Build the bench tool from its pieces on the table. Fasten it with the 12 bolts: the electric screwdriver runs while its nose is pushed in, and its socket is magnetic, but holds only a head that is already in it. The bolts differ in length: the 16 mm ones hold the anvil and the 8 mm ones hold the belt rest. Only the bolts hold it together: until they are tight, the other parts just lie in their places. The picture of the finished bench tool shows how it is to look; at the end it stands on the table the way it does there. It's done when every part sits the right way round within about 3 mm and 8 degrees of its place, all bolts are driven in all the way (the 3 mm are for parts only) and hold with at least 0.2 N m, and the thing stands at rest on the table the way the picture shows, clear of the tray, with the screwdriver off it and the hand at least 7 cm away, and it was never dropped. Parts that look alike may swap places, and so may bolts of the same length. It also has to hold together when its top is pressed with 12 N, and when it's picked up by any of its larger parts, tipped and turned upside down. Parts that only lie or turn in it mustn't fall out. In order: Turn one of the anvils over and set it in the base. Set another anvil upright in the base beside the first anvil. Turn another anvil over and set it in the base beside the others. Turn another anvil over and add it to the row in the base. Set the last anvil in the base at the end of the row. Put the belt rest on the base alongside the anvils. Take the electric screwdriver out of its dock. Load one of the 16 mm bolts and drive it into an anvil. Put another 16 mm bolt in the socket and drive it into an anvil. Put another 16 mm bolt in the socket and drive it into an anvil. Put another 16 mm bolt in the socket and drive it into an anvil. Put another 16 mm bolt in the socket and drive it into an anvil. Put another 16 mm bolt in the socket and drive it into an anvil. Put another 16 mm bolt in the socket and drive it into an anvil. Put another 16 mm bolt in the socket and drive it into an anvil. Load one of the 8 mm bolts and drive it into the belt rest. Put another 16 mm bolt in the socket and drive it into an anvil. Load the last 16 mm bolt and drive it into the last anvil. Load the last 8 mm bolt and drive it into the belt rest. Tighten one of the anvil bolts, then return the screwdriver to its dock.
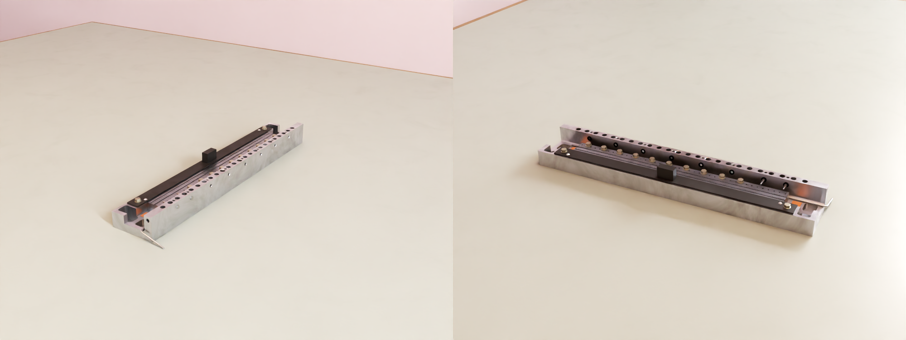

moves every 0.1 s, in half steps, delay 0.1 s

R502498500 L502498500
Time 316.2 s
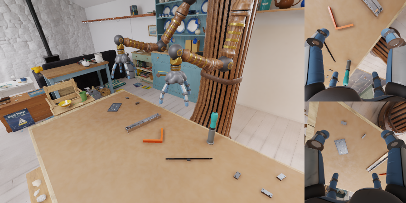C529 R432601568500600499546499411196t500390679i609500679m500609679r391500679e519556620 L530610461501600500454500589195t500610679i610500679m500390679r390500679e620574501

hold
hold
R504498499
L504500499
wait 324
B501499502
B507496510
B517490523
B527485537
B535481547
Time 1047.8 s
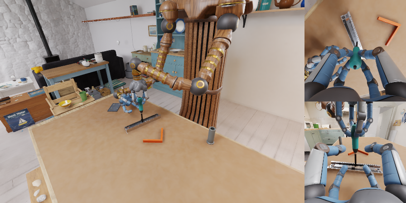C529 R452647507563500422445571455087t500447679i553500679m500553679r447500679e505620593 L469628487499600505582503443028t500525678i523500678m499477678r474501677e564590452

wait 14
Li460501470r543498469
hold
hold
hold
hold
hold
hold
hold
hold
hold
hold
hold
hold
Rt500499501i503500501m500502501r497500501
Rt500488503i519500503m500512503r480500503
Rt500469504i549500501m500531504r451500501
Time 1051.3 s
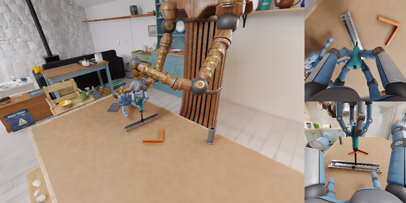C529 R451647508563500422445571455192t500395681i638500665m500606680r363500665e503620593 L469628487499600505582503443028t500525678i523500678m499477678r474501677e564590452

Rt500498499
Rr498500498
Li460500471
Re491498508
Re489496517
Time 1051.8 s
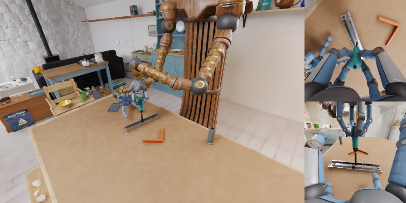C529 R451647508563500422445571455196t500390679i645500658m500609679r354500658e503620593 L469628487499600505582503443028t500525678i523500678m499477678r474501677e564590452

hold
Re489496517
Re486496521
Re486496521
Re486496519
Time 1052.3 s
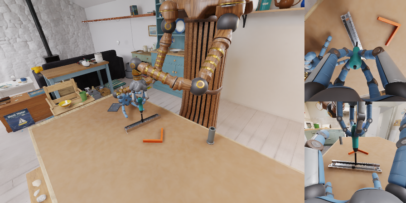C529 R451647508563500422445571455196t500390679i645500658m500609679r354500657e501619598 L469628487499600505582503443028t500525678i523500678m499477678r474501677e564590452

Re486494519
Re484494522
Re484494522
Re482492522
Re481490525
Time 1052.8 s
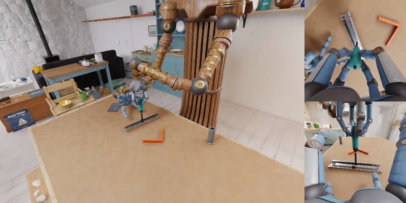C529 R451647508563500422445571455196t500390679i645500658m500609679r354500657e499619603 L469628487499600505582503443028t500525678i523500678m499477678r474501677e564590452

Re479490527
Re477490527
Re477488527
Re475486528
Re473484528
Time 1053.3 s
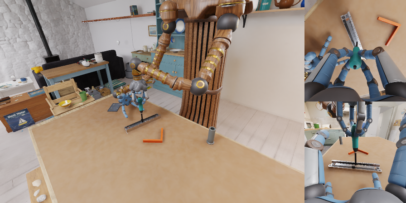C529 R451647508563500422445571455196t500390679i645500658m500609679r354500657e495616610 L469628487499600505582503443028t500525678i523500678m499477678r474501677e564590452

Re471482529
Re469480529
Re467480529
Re465478528
Re468478523
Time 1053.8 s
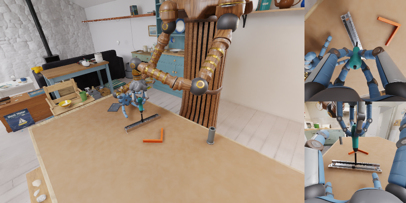C529 R451647508563500422445571455196t500390679i645500658m500609679r354500657e488612619 L469628487499600505582503443028t500525678i523500678m499477678r474501677e564590452

hold
Lr543498468
hold
hold
hold
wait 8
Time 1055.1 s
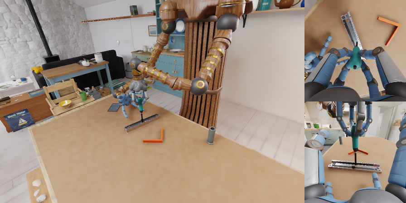C529 R451647508563500422445571455196t500390679i645500658m500609679r354500657e484609622 L469628487499600505582503443028t500525678i523500678m499477678r474501677e564590452

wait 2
Rt500501500
R499494504499500506500t500505500m500495500 L504498499
R492486510499498516500t500506500 L504492499e495486487
R481480518500498527500m500491500 L504484499t499469480e492478479
R477480525499498535500t500504500m500496500 L503478497t499469480e492476479
R473480534499496541500t500508500m500493499 L504460499t499469480e486464472
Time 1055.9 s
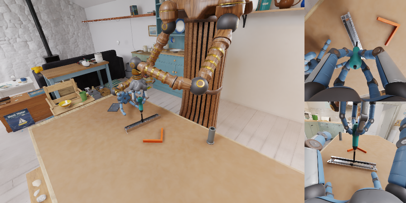C529 R447644511563509423436562454186t500396679i645500658m500601680r354500657e483608625 L469627487499600505582503443028t500525678i523500678m499477678r474501677e563588449

R471482539497492546500t500509500m500496499 L504444499t499469480e481444457
R469486539498490547500t500508500m500492500 L502430500t499469480e474422446
R469488537498490547500t500507500m500489500 L498416500t499469480e467400440
R465490538499488545500t500506500m500488500 L489406506t499469480e457382444
R465492538499484545500t500506500m500489500 L481404514t499469480e452372455
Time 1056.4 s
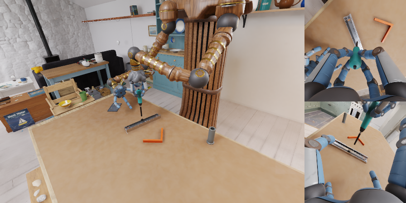C529 R439642521560532426420531448164t500408679i645500658m500592679r354500657e479602635 L469612487499600504582503443028t500525678i523501678m499477678r474501677e558571437

R467494538499482545500t500506500m500488500 L472404520t499469480e447364470
R467498538501482545500t500507500m500489500 L466406524t499469480e448360485
R467500538501480545500t500507500m500488500 L465404526t499469480e449380501
R469502537503478542500t500508500m500490500 L467402525t499469480e452406516
R471502537503476542500t500508500m500488500 L467404525t499469480e456420524
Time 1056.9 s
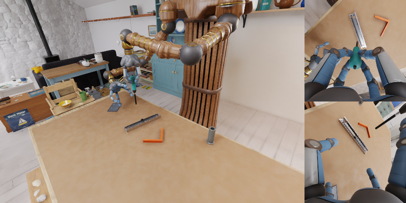C529 R428643532552558437426494433133t500420679i645500658m500572679r354500657e473594642 L460585493500600504582503443028t500525678i523501678m500477678r474501677e545536430

R471502537505474542500t500508500m500495500e475462518 L466404524e462406524
R471504537506474540500t500508500m500492500 L470414521r543499468e467410525
R471502537506472538500t500510500e475464516 L471420516
R471504537506470538500t500512500m500489500 L477434517
R469504537508468537500t500512500m500488500 L481442514
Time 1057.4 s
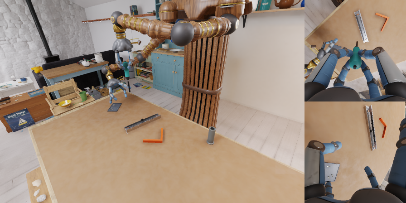C529 R418645543540578452452473416107t500434679i645500658m500561679r354500657e467586648 L450562498500600505582503443028t500525678i523501678m500477678r474501677e536514436

R471508537509468535500t500512500m500488500 L486458511
R469506537511468532500t500513499m500488495 L491466508
R469508535511466532500t500513496m500487490 L497480505
R468510533513464532500t500513492m500489489e470460504
R468510533514464530500t500510490m500489489 L504496499
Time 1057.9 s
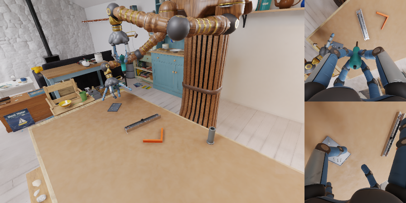C529 R408648554526592469491471405066t500455677i645500658m500540672r354500657e462577652 L446554501500600505582503443028t500525678i523501678m500477678r474501677e532508441

R468508533516464527500t500511488m500495493
R469510535516462525500t500512492m500493496
R469512537518462525500m500490499 Lm501542469
R469512537519462523500m500487500
R469512535521462520500t500503499m500487499
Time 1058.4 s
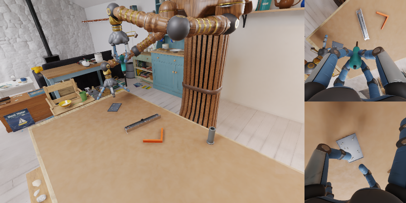C529 R398652564509599490532487406036t500472663i645500658m500527663r354500657e456568653 L446554501499600505582503443028t500525678i523501678m500477678r474501677e532508441

R470518533521464520500t500503499m500487499 Li460499472
R474530530518468519500t500504500m500494500e479478488
R482538522513476512500t500505500m500495500
R496544511507488505500t500509500 Li460499471
R502542502503498503500t500504500m500498499
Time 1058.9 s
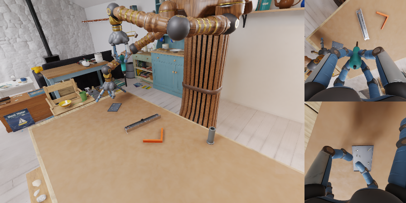C529 R390661572496600506558507419017t500478663i645500658m500514663r354500657e451561652 L446554501499600505582503443028t500525678i523500678m500477678r474501677e532508441

R504532499t500505496i497500503m500490493r503500503
R504520499t500510491i494500505m500481485r507500506
Rt500515487i492500506m500476478r507500506
Rt500512491i492500506m500483484r508500506
Rt500509494i492500506m500486488r508500506
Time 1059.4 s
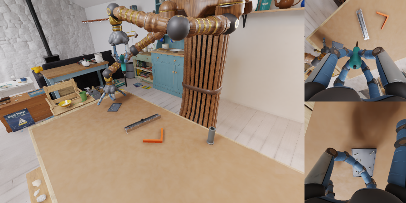C529 R390668572495600506558508419000t500488657i639500663m500502655r360500663e451565649 L446554501499600505582503443028t500525678i523500678m500477678r474501677e532508441

Rt500508495i492500505m500487489r508500506 Lm500542468
Rt500507496i492500505m500488490r508500505
Ri492500505m500490491r508500505
Rt500506497i492500505m500492493r508500505
Rt500505497i491500505r508500505
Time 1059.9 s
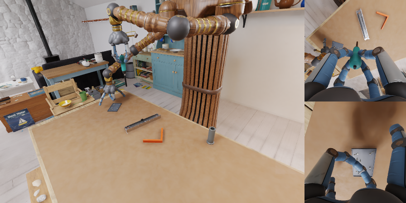C529 R390667572495600506558508419000t500488658i627500671m500503656r372500671e452565649 L446554501499600505582503443028t500525678i523500678m499477678r474501677e532508441

Rt500504498i491500504m500494495r507500504
Rt500503498i493500504m500495496r504500502
Rt500503498m500496496r502500501
Rt500502499m500497497r502500501
Rm500498498
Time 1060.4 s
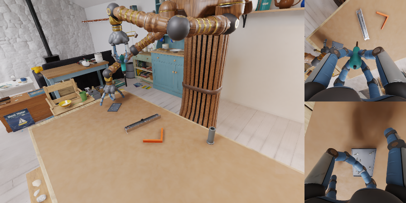C529 R390667572495600506558508419000t500488659i616500677m500503657r380500676e452565649 L446554501499600505582503443028t500525678i523500678m499477678r474501677e532508441

Rt500501499i499500500
Rt500501499r501500500
hold
Rr501500500
Rt500502499r502500501
Rr502500501
hold
Lm501542469
hold
hold
Rm500498499
hold
Rt500501499
hold
Rm500499499
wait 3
Rm500498498
Rt500502499
hold
Rm500497498
Lr544499467
hold
Rm500498498
hold
Rt500501499m500498499
hold
R504504499t500500499m499500500r501500500
R502520500500498500500t500499501m500501501
R502534500m500502501
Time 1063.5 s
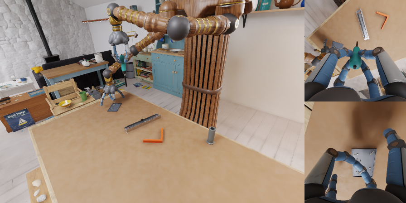C529 R390669572495600506558508419000t500487659i615500677m500504657r385500677e452565649 L446554501499600505582503443028t500525678i523500678m499477678r474501677e532508441

R502536498500498500500t500499501m500502502
R503530497i501500499m500502501r499500499
R504522499t500499500i503500499m500502501r497500499
R504518501i504500498r496500498
R502512500i505500498m500501501r495500498
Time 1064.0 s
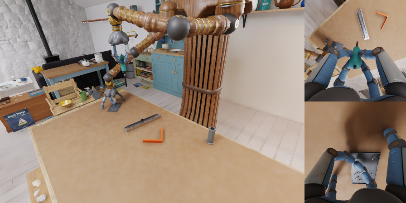C529 R390677572496600506559508420002t500486660i617500676m500507659r383500676e452570646 L446554501499600505582503443028t500525678i523500678m499477678r474501677e532508441

R502510500t500499501i504500498r495500498
R502514500i505500498r494500497
Ri506500497m500497501r493501496 Li460500471
R502514502i506500497m500497500r492501496
R504514501
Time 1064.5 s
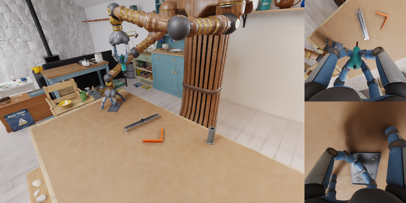C529 R390678572495600506559508420002t500485661i620500675m500506661r383499676e453570645 L447554501499600505582503443028t500525678i523500678m499477678r474501677e532508441

Rm500498499
Rt500501500r494500497
Rm500499500
Ri505501497
Rm500499500
Rr494501497
hold
Rt500501500m500499500
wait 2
Rm500499499 Lt500469481
Rt500501499m500498499
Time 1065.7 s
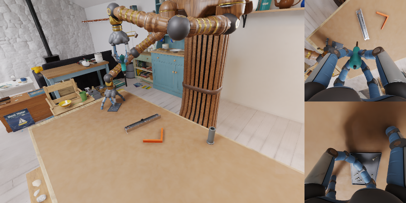C529 R390678572495600506559508420000t500486662i621500674m500503661r380499675e453570645 L446554501499600505582503443028t500525678i523500678m499477678r474501677e532508441

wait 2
R504508501
R504506501
R504504501
R504502501 Lt500469480
hold
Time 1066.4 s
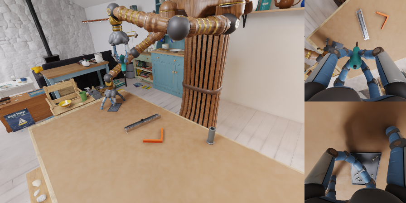C529 R390678572495600506559508420000t500486662i621500674m500503660r379499674e453570645 L446554501499600505582503443028t500525678i523500678m499477678r474501677e532508441

Ri505500498
hold
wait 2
Ri501500499r498500499
Rt500502500i505500497m500502500r494500497
R502498500t500502501i506500496m500506502r489500494
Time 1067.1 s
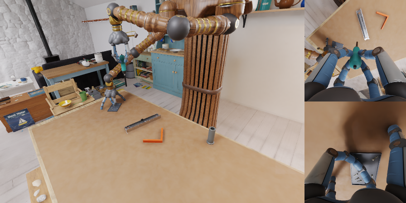C529 R390678572495600506559508420000t500486662i625500672m500503660r375500673e453571646 L446554501499600505582503443028t500525678i523500678m499477678r474501677e532508441

R504492499t500502501i517500488m500508502r482500487
R504482501i516500488m500507502r488500491
R502470502i513500490m500504501r491500492e490484502
R502464500r495500496
R502462500r495500496
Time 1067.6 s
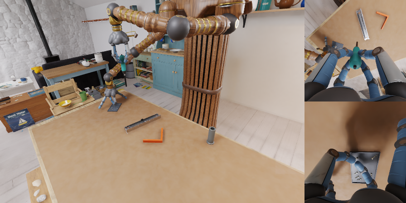C529 R390675572495600506559508420004t500488663i644500659m500511663r358500662e452569647 L446554501499600505582503443028t500525678i523500678m499477678r474501677e532508441

R502464502
R502470500
R502478500
Li460499472
hold
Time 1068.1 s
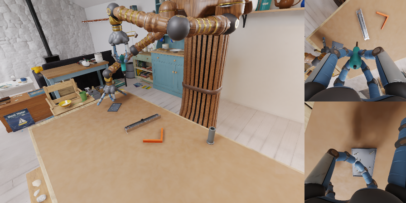C529 R390668572495600506559508420004t500488663i646500658m500512663r356500659e451565649 L446554501499600505582503443028t500525678i523500678m499477678r474501677e532508441

hold
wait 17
Lr544498467
hold
Lm500542469
hold
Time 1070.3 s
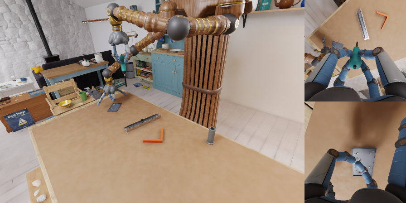C529 R390667572495600506559508420004t500488663i646500658m500512663r356500659e451565649 L446554501499600505582503443028t500525678i523500679m499477678r474501677e532508441

hold
hold
hold
hold
hold
hold
hold
Lr544499467
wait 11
R504508499
R504526499
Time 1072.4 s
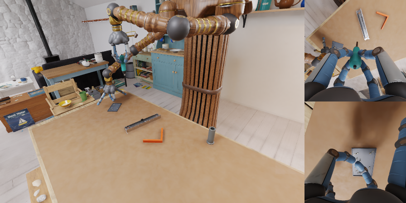C529 R390667572495600506559508420004t500488663i646500658m500512663r356500659e451565649 L446554501499600505582503443028t500525678i523500678m499477678r474501677e532508441

R504536499
R502534502
R502528502
R502522502
R502516500
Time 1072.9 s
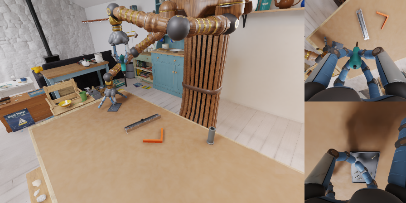C529 R390677572496600506559508420004t500488663i646500658m500512663r356500659e452569646 L446554501499600505582503443028t500525678i523500678m499477678r474501677e532508441

R502512500
R502508502
R502506502
hold
hold
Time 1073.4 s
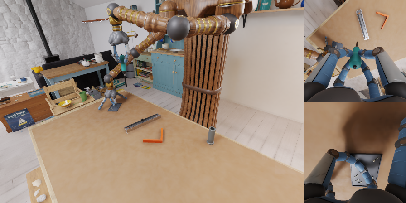C529 R390680572495600506559508420003t500489662i646500658m500511663r356500659e453571645 L446554501499600505582503443028t500525678i523500678m499477678r474501677e532508441

Rt500502501m500497500
Rt500504501m500495500
hold
Rt500499500m500499500
Rt500502498i496500503m500497498r500501500
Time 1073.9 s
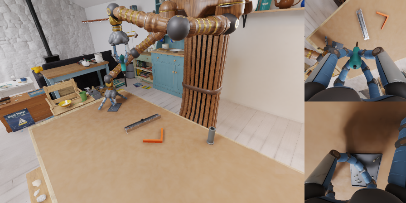C529 R390680572495600506559508420000t500492663i646500658m500507662r356500659e453571645 L446554501499600505582503443028t500525678i523500678m499477678r474501677e532508441

Ri493500506r504500503
Ri492500506r506500505
Ri492500506r505500504
Ri492500506r502500502
R502496500i492500505
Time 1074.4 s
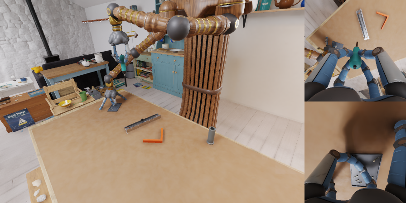C529 R390680572495600506559508420000t500492662i636500665m500507662r364500666e453571645 L446554501499600505582503443028t500525678i523500678m499477678r474501677e532508441

R502494500i492500505r501500500
R502492502
Ri495500503r502500501
Rm500497498r506500504
Rr507500504
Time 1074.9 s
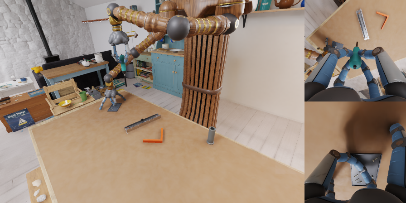C529 R390679572496600506559508420000t500492662i629500670m500507662r366500667e453571645 L446554501499600505582503443028t500525678i523500678m499477678r474501677e532508441

hold
Rr504500502
Rr503500502 Li460500472
hold
R504496499t500501499
R504494499t500501500i500501500m500498499r501500500
R504492499i502500499m500499499r498500499e492492493
R502488502i505500497r495500497
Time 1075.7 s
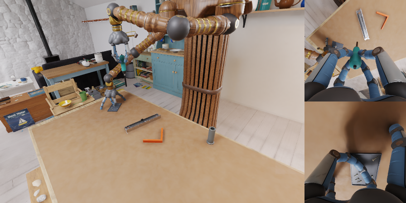C529 R390679572495600506559508420000t500492662i628500670m500507662r372500671e453571646 L446554501499600505582503443028t500525678i523500678m499477678r474501677e532508441

R502484502t500500499i506500496r494500496
R504484501t500499500i506500496r495500496
R504482499i505500497m500499499r495500497
R502482500i504500497r495500497
R500480500t500501500i503500498
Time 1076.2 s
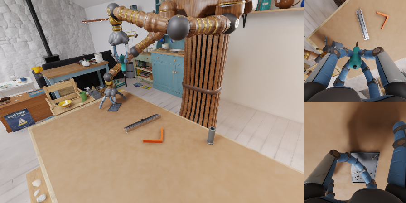C529 R390675572495600506559508420000t500491662i636500666m500507662r365500666e452568647 L446554501499600505582503443028t500525678i523500678m499477678r474501677e532508441

R502476502r498500499
R502470502i502500499r499500499
R504468499i501500499r499500499
R503472497r498500498
R504484499i501500499r499500499
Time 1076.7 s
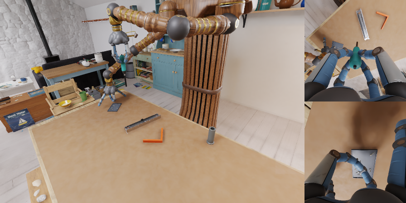C529 R390669572495600506559508420000t500492663i639500663m500507662r361500664e452566649 L446554501499600505582503443028t500525678i523500678m499477678r474501677e532508441

hold
Lm500542470
hold
hold
Lm500542469
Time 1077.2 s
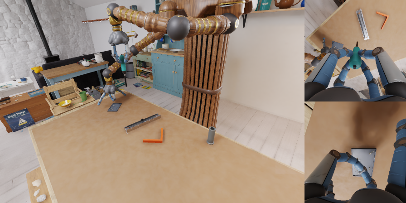C529 R390667572495600506559508420000t500492663i640500662m500507662r360500663e452565649 L446554501499600505582503443028t500525678i523500679m499477678r474501677e532508441

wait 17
R502488500
R502476500
R505460497500506500500
R510448492498516498500
R520450477493532497500e498498498
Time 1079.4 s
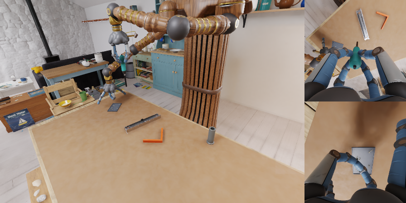C529 R391663572495600506558508419000t500492663i640500662m500507662r360500663e451563650 L446554501499600505582503443028t500525678i523500679m499477678r474501677e532508441

R531466463491550496500
R539476453488560492500
R541476452487562486500
R541474452484560481500
R541474450481558477500e517540484
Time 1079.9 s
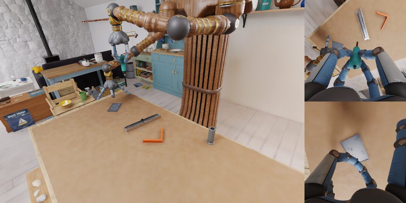C529 R398653562503600498515497401000t500492663i640500662m500507662r360500663e454569650 L446554501499600505582503443028t500525678i523500679m499477678r474501677e532508441

R541476450480556472500
R541476450478552466500
R541478450475546460500
R540478449472540457500
R540478449470534453500e523542473
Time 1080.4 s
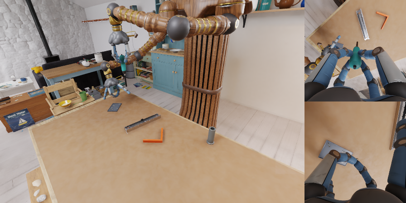C529 R410647547524593472461483409000t500492663i640500662m500507662r360500663e461581646 L446554501499600505582503443028t500525678i523500679m499477678r474501677e532508441

R539480451469530449500
R537482453466524448500
R538484455464520446500
R536486458462514447500e521540453
R536486458460510447500
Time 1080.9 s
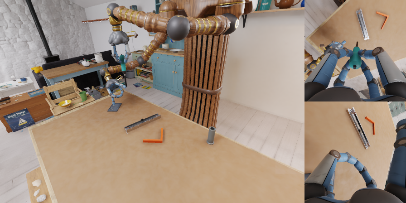C529 R421640533550561439431487429000t500492663i640500662m500507662r360500663e469594638 L446554501499600505582503443028t500525678i523500679m499477678r474501677e532508441

R536486456459508449500
R536488456457504450500
R539486453455502452500e507526429
R546484445456502456500
R551484440467502468500
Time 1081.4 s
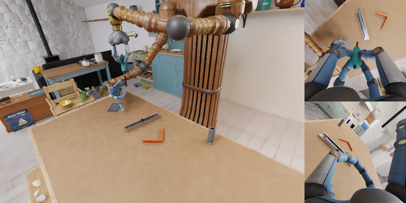C529 R430634520563505423423498437000t500492663i640500662m500507662r360500663e475604622 L446554501499600505582503443028t500525678i523500679m499477678r474501677e532508441

R554486437482500483500
R550486445492500493500e520516477
R543488454
R531490465
R523492475
